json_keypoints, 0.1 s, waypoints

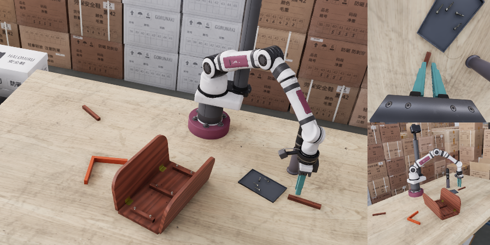R 308 379 48, -3 1 -100, -100 -9 3, 13. Camera 1606 226 1195, -79 -16 -59, -25 97 7
{"arm": {"points": [311.7, 377.5, 168.4, 324.9, 380.2, 48.0, 292.0, 377.3, 48.9]}}

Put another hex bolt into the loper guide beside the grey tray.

{"arm": {"points": [301.1, 331.3, 167.9, 303.6, 341.0, 47.2, 275.4, 324.0, 49.8]}}
